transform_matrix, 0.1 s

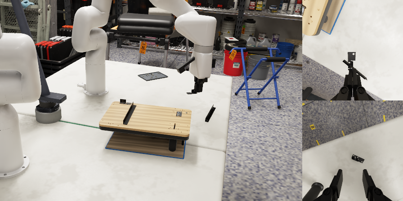R 194 -776 88, 0 0 -100, -95 32 0, 45. L 569 218 149, 0 0 -100, -60 80 0, 1. Camera 670 -1010 610, -22 89 -40, 96 26 5
right matrix: -0.321 -0.947 -0.001 0.194 -0.947 0.321 -0.001 -0.776 0.001 0.000 -1.000 0.088; gripper: 0.045
left matrix: -0.803 -0.596 -0.001 0.569 -0.596 0.803 0.000 0.218 0.001 0.000 -1.000 0.149; gripper: 0.001

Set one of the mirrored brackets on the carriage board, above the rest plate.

right matrix: -0.321 -0.947 -0.002 0.194 -0.947 0.321 -0.001 -0.776 0.001 0.002 -1.000 0.088
left matrix: -0.906 -0.424 -0.001 0.563 -0.424 0.906 0.000 0.168 0.001 0.000 -1.000 0.157; gripper: 0.000
